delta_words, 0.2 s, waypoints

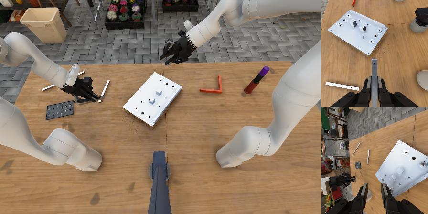R 27 516 536, -71 71 -2, 71 71 2, 30. L -317 618 399, 45 89 1, -3 3 -100, 11. Camera 808, 0 87 49, 100 0 0

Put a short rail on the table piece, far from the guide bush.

R away 1 L right 90 up 24 away 31 tipaway 14 cw 23 tipright 6 close 11
